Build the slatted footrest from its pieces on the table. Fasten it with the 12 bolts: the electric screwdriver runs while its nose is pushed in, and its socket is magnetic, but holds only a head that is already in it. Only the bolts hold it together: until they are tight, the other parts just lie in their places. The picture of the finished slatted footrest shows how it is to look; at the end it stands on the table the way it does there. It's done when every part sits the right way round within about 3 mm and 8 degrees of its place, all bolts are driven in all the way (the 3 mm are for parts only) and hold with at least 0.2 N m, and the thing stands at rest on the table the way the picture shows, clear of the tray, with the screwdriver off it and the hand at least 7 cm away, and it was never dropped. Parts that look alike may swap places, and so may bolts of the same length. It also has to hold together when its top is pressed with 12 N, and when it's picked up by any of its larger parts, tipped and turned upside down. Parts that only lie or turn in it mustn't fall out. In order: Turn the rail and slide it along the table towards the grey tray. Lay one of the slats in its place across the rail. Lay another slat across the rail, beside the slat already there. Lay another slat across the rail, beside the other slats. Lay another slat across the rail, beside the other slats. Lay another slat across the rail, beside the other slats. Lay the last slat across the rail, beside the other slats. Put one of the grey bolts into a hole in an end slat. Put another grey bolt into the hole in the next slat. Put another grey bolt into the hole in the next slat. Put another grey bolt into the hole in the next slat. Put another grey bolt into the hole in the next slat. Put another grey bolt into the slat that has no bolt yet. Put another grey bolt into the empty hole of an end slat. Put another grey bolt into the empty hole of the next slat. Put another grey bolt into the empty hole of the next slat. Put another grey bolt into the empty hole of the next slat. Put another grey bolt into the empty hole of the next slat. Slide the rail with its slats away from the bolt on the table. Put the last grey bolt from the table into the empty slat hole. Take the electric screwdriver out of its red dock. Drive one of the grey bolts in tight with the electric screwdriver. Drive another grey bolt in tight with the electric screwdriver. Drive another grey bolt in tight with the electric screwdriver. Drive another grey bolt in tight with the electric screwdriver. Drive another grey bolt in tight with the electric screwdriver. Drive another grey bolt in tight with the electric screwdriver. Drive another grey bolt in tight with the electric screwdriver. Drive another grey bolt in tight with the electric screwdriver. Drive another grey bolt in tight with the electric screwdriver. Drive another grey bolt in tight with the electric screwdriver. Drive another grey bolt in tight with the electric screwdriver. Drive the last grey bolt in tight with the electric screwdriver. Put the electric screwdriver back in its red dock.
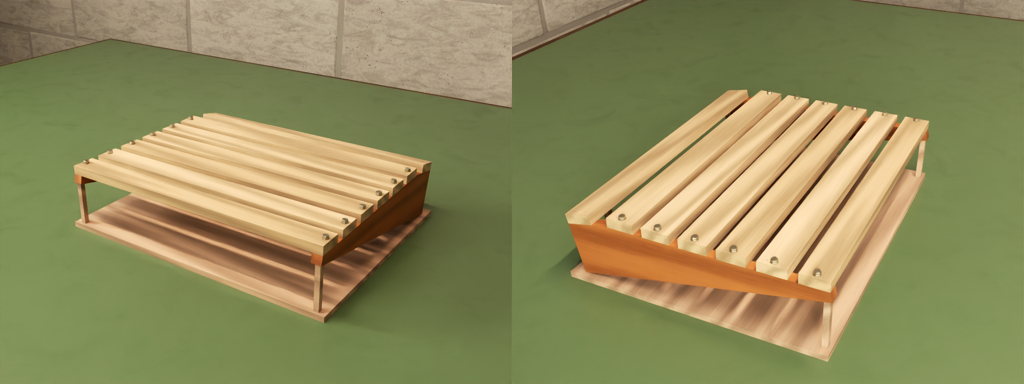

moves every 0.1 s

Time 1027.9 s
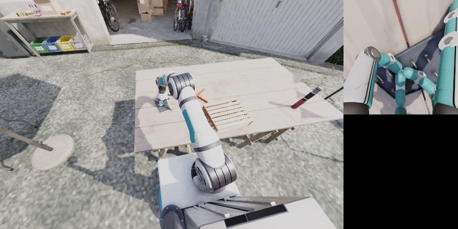C555 R481704422501600500410501456006t500490629i605466636m507509631r493508631l393465634e510585342 E489555

Rt500499501i499500501r502500500l506502505
Rl505501503
Rt500500501i501500500l502501502
R501499499l502501502
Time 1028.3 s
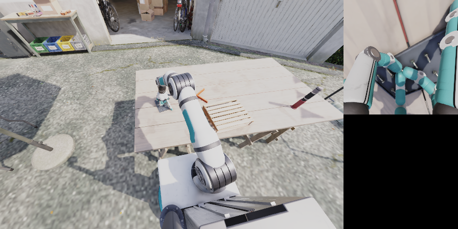C555 R481704422501600500410501456006t500489630i605466636m507509631r493508631l394466635e510585342 E489555

R501495498l504501503
R502490498r501499499l501500501
R501486498
R498489498501500497500t500501500l499500499
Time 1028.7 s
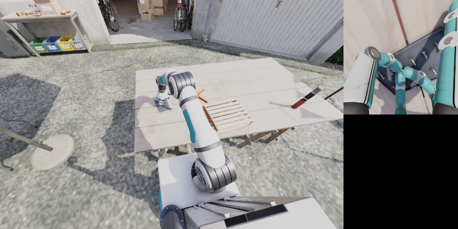C555 R481701421501600500410501456006t500489631i604466637m507509631r493508631l395466637e511582341 E489555

R493495496503501493500l499500499
R485499493506502487500
R479499491508503482500m498498499r502499499l502501501
R478500491509504481500l503501502
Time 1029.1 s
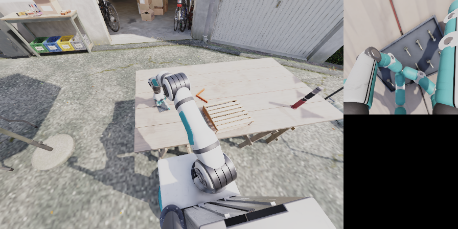C555 R476700419518598507411519459005t500490631i604466637m507509631r493508631l396466636e503583338 E489555

R482502492508503484500l504501502
R489503494505502489500l503501502
R495503496503501495500
R499502498
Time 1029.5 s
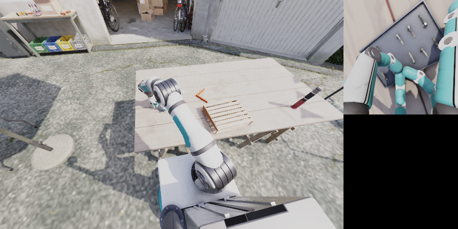C555 R471701417535593514414537465005t500490631i604466637m507508631r493508631l400468639e495588336 E489555

Rr503499499
R501499500500500500500
hold
R501499499t500501500m497499499
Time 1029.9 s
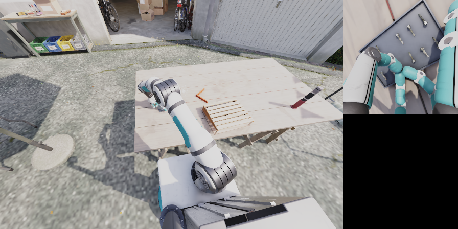C555 R471701417535593514414538465005t500490631i604466637m507508632r493508632l400468639e495588336 E489555

hold
hold
hold
hold
Rm496498498
